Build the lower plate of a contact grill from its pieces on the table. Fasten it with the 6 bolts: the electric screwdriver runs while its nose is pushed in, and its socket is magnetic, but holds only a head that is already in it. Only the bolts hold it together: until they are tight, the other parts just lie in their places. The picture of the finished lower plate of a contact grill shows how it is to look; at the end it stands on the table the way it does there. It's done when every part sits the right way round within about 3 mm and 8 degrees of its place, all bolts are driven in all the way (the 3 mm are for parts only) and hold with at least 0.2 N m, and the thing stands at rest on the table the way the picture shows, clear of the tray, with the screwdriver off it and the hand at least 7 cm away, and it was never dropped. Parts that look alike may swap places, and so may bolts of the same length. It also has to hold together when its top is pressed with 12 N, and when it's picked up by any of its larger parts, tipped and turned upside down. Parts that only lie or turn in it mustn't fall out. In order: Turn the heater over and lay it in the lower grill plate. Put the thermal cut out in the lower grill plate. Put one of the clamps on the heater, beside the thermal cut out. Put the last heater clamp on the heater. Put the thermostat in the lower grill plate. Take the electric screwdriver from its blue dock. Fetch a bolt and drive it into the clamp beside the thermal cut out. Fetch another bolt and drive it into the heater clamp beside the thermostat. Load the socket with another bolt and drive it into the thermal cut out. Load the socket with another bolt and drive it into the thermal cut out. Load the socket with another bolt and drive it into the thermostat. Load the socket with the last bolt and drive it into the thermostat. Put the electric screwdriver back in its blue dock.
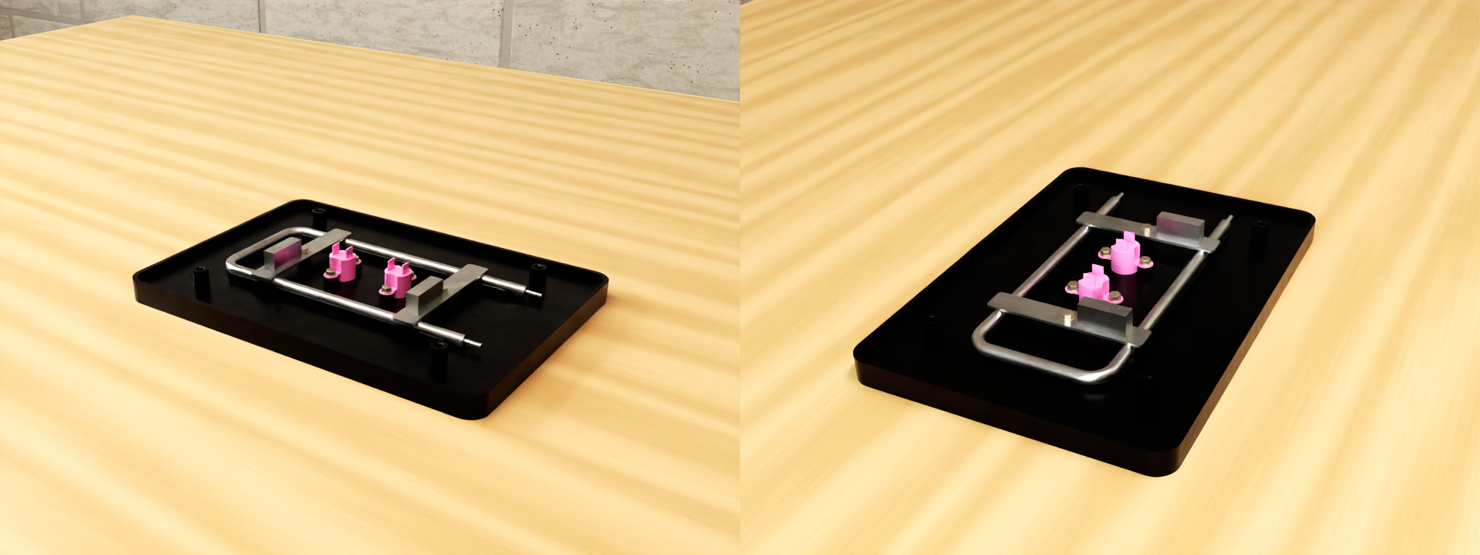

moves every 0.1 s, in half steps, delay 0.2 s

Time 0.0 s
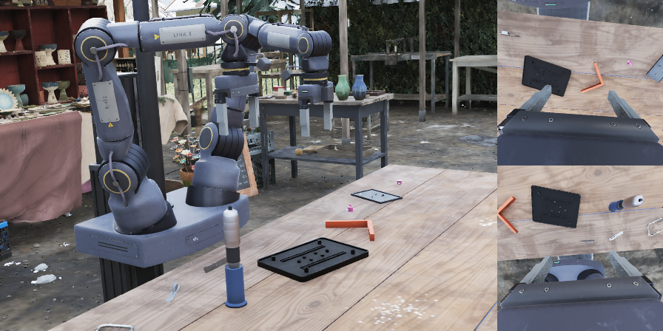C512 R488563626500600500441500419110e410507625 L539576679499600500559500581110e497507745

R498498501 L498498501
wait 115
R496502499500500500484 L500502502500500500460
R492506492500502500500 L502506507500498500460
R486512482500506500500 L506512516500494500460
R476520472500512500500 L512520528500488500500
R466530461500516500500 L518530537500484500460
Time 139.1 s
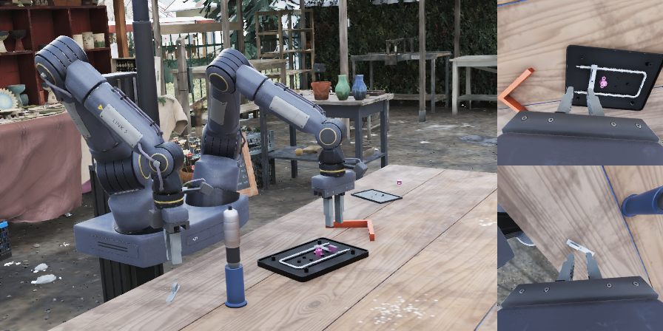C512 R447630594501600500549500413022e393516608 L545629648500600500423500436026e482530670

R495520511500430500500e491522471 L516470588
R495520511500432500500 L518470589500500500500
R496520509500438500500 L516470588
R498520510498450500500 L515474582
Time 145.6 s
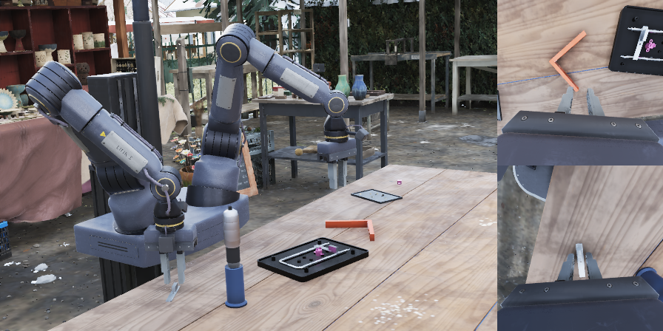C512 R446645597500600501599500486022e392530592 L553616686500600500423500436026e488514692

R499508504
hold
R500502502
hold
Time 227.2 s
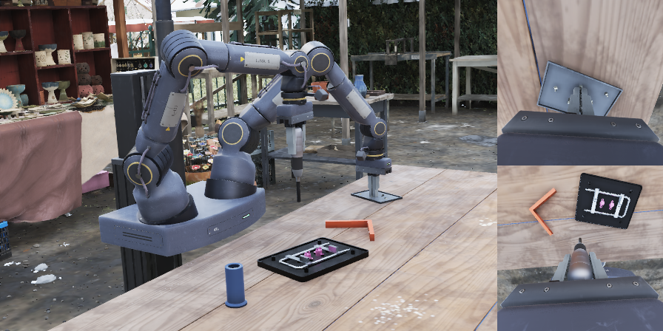C512 R525587672500600499441499419035e457517633 L594647770499600500427500568002e546529749

R496504499 L481460477493498504500
R498502500 L472464462488498507500
L460472443481498512500
L449486430476496515500
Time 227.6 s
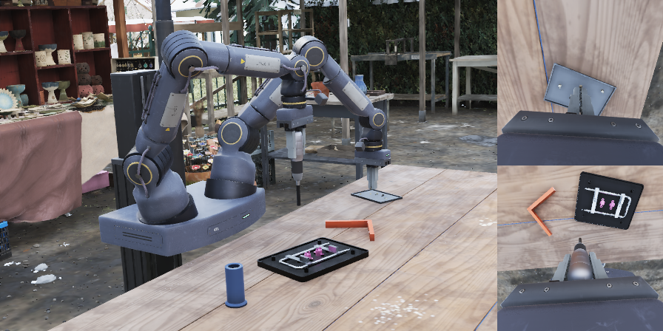C512 R525590672500600499441499419035e458517633 L592639767497600496426501567002e540523750

L442494418473494518500
L435496412471494520500
L435496410471496520500
L436494408469496519500
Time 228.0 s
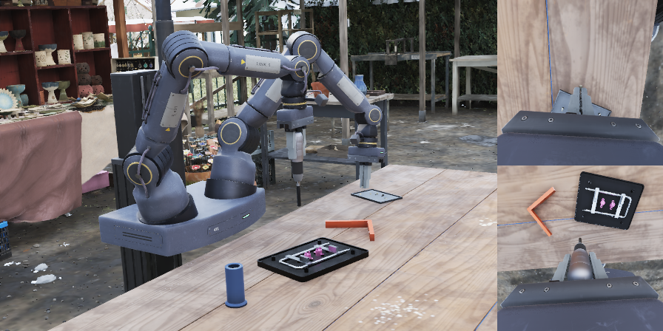C512 R525590672500600499441499419035e458517633 L581636751486597478424504564002e537520752

L436494408469494519500
L437494413471494520500
L435494410470496522500
L435492410470496522500
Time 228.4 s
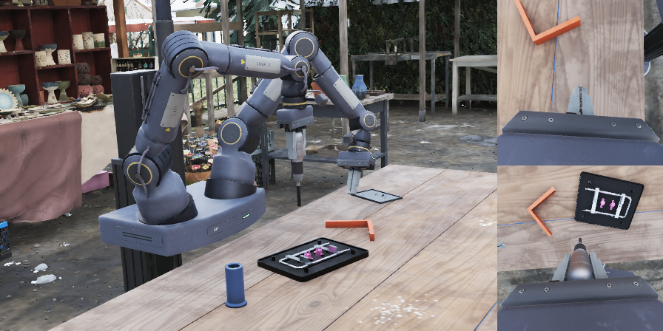C512 R525590672500600499441499419035e458517633 L569635734476588460421506561002e536520753

L437492411470496522500
L435494410470496522500e524520487
L439494413471496520500
L437492413470496522500
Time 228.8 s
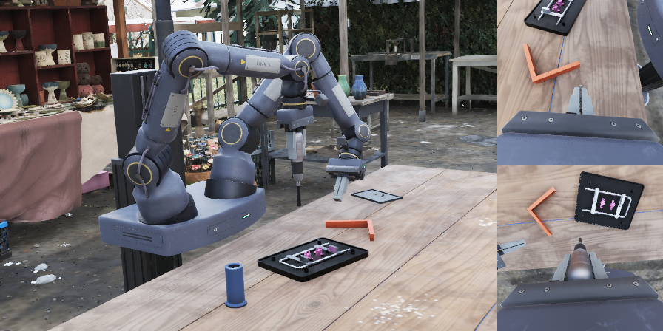C512 R525590672500600499441499419035e458517633 L553634713463570439418505557002e540523752

L437490413470496522500
L440490416472498522500
L441492420472498520500
L445492423475498519500
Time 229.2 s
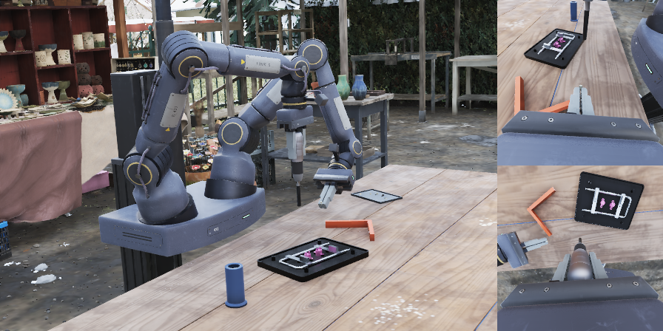C512 R525590672500600499441499419035e458517633 L542633696456552427416504554002e545528750

L452494433480498516500
L457496440485498511500
L468500455490498506500
L477500468495500505500
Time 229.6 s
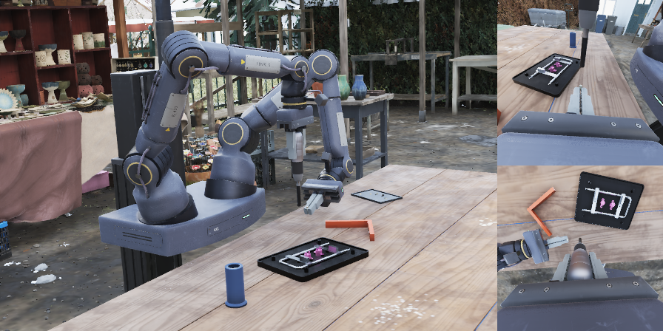C512 R525590672500600499441499419035e458517633 L530631680450531419415501552002e552537745

L484500480
L490500489
L495500497
hold
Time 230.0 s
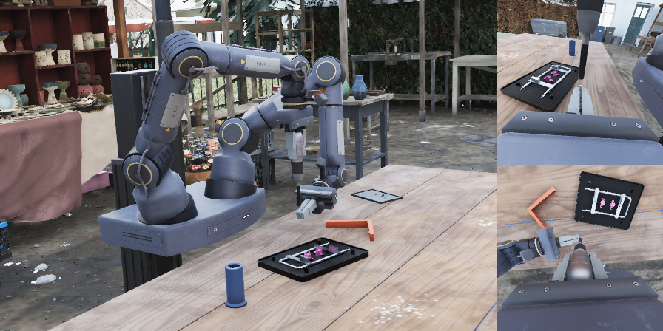C512 R525590672500600499441499419035e458517633 L525632672450525417414500552002e555541742

hold
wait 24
R496500501500512500500
R496506501500530500500
R496508501500540500500
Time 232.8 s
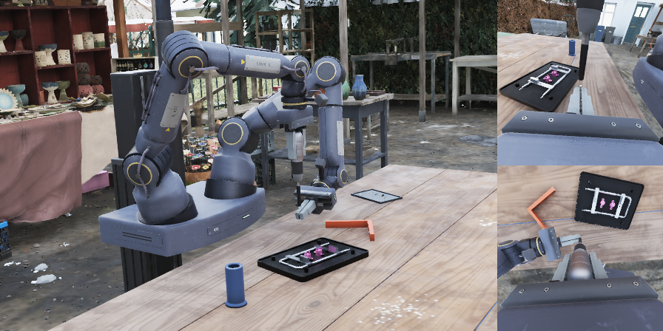C512 R525590672500600499440499420035e458517633 L524632671450525417414500552002e555541741

R496506499500540500500
R498506500500540500500 L498498500
R498506501500538500500
R498504501500538500500
